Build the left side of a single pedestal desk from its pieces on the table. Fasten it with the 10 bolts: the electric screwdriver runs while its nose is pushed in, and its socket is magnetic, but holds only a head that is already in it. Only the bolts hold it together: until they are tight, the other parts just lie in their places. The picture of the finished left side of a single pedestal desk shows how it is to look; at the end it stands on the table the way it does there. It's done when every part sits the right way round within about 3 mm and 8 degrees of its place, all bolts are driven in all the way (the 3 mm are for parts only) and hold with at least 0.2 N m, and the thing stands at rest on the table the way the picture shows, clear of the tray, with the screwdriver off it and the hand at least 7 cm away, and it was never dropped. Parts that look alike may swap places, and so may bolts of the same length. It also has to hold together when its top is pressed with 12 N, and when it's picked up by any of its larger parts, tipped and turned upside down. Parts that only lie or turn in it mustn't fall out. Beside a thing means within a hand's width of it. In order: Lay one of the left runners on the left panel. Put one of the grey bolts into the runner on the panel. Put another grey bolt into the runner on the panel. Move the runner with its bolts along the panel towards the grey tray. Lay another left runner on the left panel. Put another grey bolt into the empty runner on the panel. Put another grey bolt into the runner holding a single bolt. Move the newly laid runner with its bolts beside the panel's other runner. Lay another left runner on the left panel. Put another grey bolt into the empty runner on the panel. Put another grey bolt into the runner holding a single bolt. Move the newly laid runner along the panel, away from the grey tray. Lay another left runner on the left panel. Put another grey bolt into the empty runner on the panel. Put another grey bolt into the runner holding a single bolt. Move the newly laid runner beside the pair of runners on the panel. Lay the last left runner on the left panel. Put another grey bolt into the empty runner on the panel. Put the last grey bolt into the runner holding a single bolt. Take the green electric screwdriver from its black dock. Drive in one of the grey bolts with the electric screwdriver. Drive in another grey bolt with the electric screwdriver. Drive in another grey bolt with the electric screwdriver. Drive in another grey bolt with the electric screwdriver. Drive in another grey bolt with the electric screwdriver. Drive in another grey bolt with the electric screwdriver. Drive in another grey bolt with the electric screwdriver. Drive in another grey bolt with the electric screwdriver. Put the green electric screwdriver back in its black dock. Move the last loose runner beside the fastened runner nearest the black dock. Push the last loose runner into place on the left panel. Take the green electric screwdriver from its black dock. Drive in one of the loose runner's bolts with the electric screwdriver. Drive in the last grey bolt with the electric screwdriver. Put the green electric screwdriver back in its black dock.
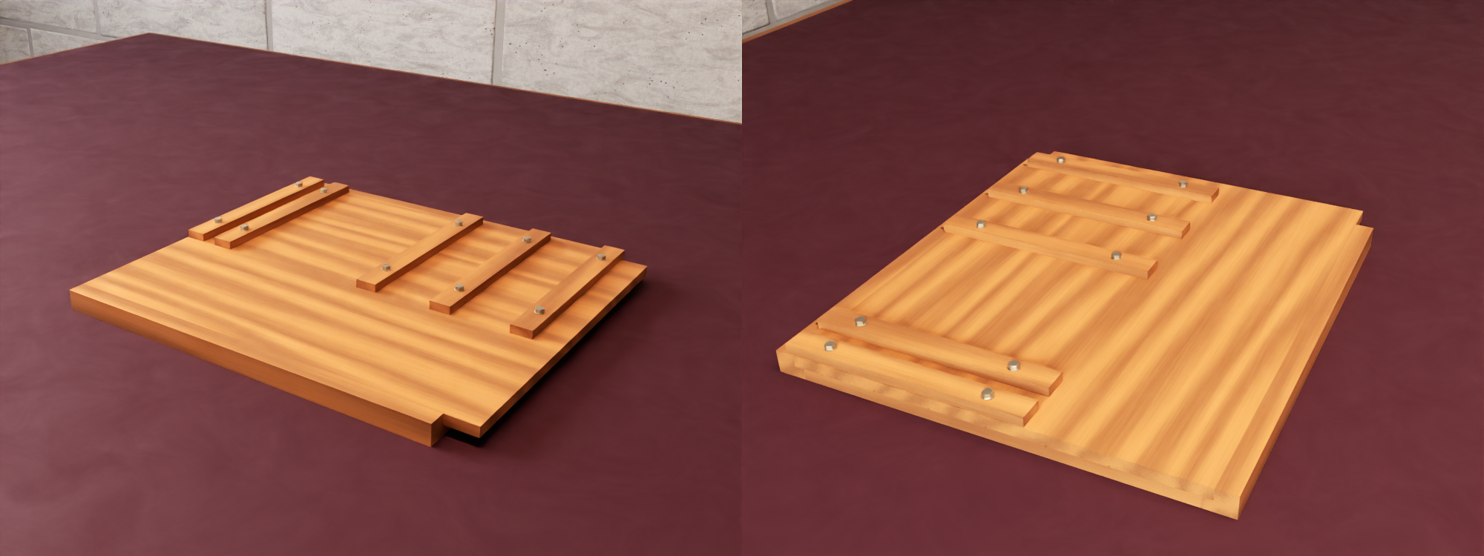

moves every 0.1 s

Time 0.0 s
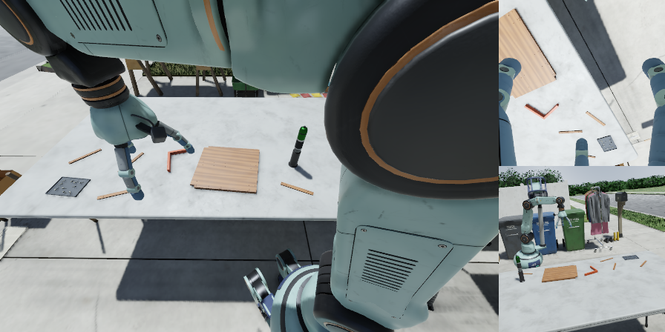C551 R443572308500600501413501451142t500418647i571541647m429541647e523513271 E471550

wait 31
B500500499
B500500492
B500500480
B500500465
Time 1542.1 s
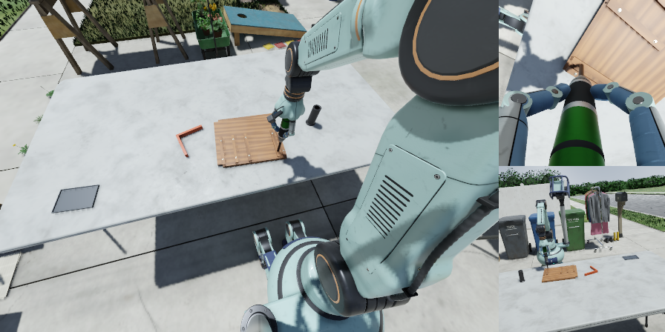C562 R529622350499600499477501597027t500477646i518509646m481510646e541513279 E486562

Rt498529484
R500509500t500530483i467482474m534481474
hold
R500510499m534481475
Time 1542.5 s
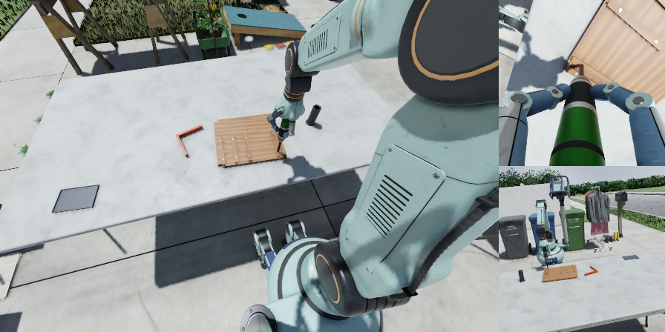C562 R529622350499600498477501597027t500477646i517510646m481511646e541513279 E486562

R500511500
hold
R499512500
R499513500
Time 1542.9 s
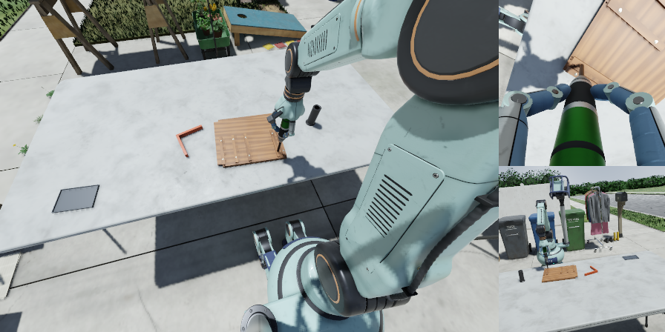C562 R529623350499600498477501597027t500477646i517510646m481512646e541513279 E486562

hold
R500514500
R500515500
hold
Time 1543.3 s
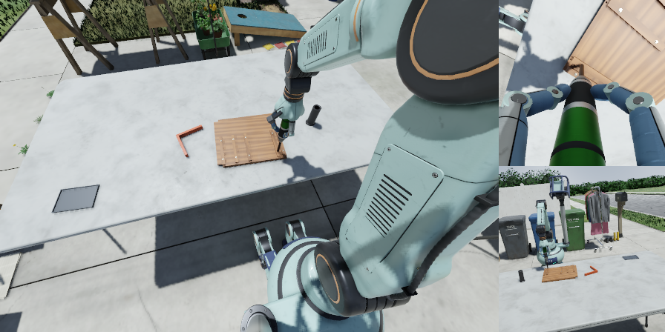C562 R529623350499600499477501597027t500477646i517510646m481512646e541513280 E486562

R499516500
R499517500
R500517500
R500518500
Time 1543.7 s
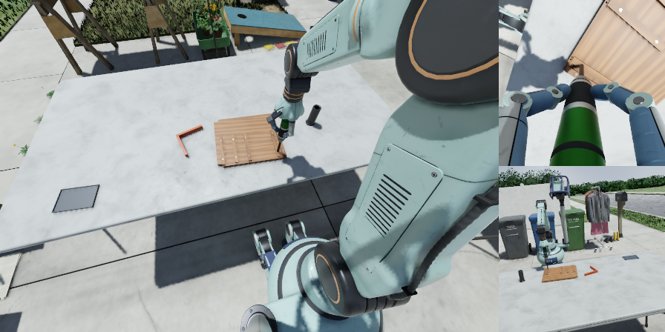C562 R529623350499600499477501597027t500477646i517510646m481512646e541513280 E486562

hold
Ri467482475
R500518500
hold
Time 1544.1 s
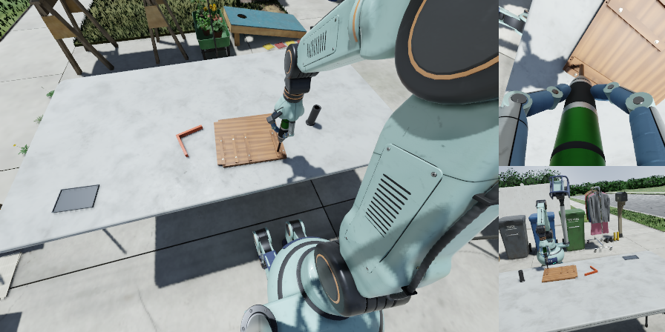C562 R529623350499600499477501597027t500477646i517510646m481512646e541513280 E486562

hold
hold
hold
hold
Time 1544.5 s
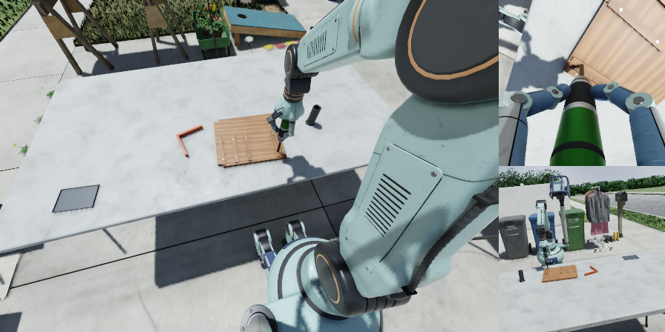C562 R529623350499600499477501597027t500477646i517510646m482512646e541513280 E486562

hold
hold
hold
hold
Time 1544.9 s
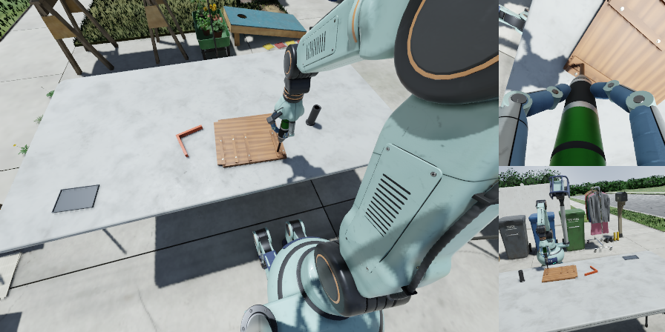C562 R529623350500600499477501597027t500477646i519508646m483513645e541513280 E486562

hold
hold
hold
hold
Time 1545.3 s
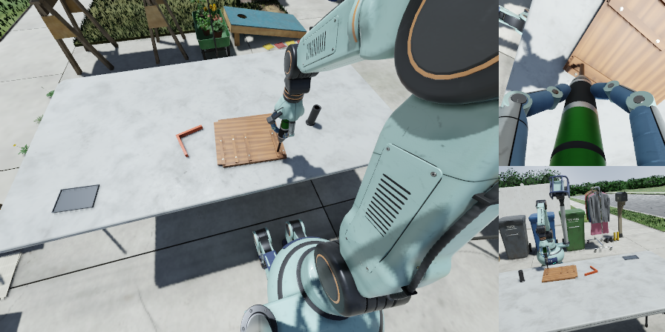C562 R529623350500600499477501597027t500477646i519508646m483513645e541513280 E486562

hold
hold
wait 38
R499516500
R500512500
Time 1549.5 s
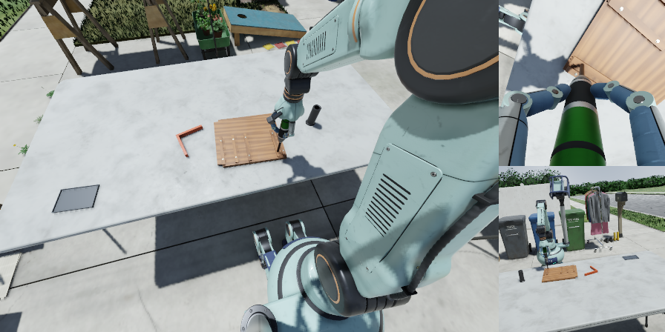C562 R529623350500600498477501597027t500477646i519509646m483513646e541513280 E486562

R500508500
R500503501499500500500
R498499503498500498500
R494498507496500496500
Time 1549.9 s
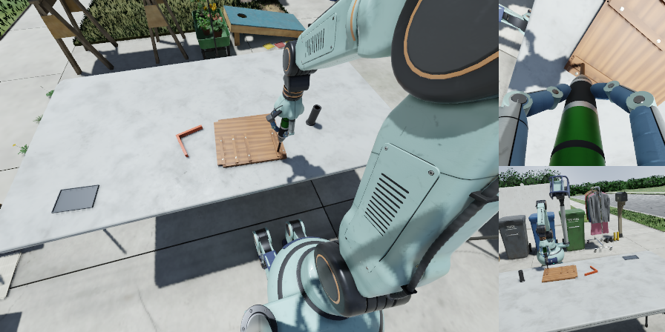C562 R528622351502600496477504597027t500477646i519509646m483513646e540513280 E486562

R490500511493500493500
R487503514491500491500
R487504514490500491500
R488505513491501491500
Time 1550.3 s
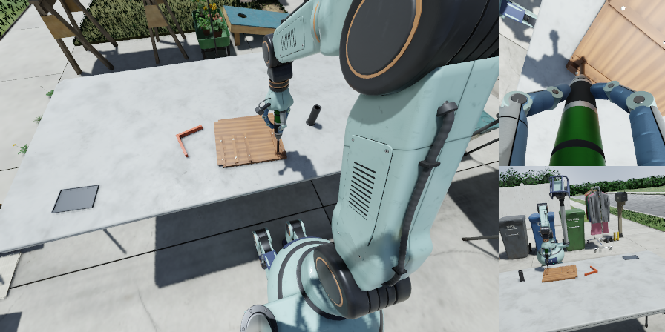C562 R524623356514597482479521595027t500477646i519509646m483513646e536520291 E486562

R487505513491500491500m532478475
R488506513491500492500
R490505511492500492500
R493500507495500495500
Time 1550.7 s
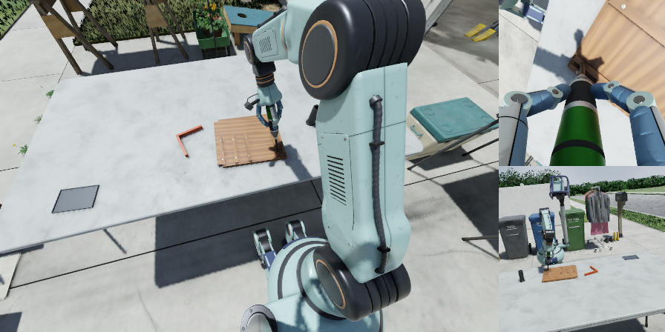C562 R519625360526591469482536592027t500477646i519509646m483513646e529531303 E486562

R497494504499500499500
R503489507504500503500i466482474m532478474
R507487513509500508500t500529484
R512485521515500513500
